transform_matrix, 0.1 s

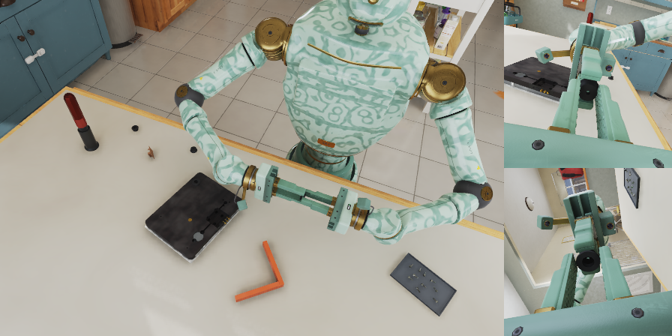R 470 -10 912, -1 100 0, 0 0 -100, 26. L 469 11 913, 0 -100 0, -100 0 -1, 19. Base. Camera 1016 45 1671, -59 -21 -78, -39 92 4
right matrix: 1.000 -0.003 -0.008 0.470 0.008 -0.003 1.000 -0.010 -0.003 -1.000 -0.003 0.912; gripper: 0.026
left matrix: -0.005 -1.000 -0.004 0.469 0.001 0.004 -1.000 0.011 1.000 -0.005 0.001 0.913; gripper: 0.019
base: 0.000 0.000 0.000

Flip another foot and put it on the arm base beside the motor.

right matrix: 1.000 -0.002 -0.008 0.469 0.008 -0.003 1.000 -0.010 -0.002 -1.000 -0.003 0.913; gripper: 0.025
left matrix: -0.006 -1.000 -0.004 0.469 0.001 0.004 -1.000 0.011 1.000 -0.006 0.001 0.913; gripper: 0.016
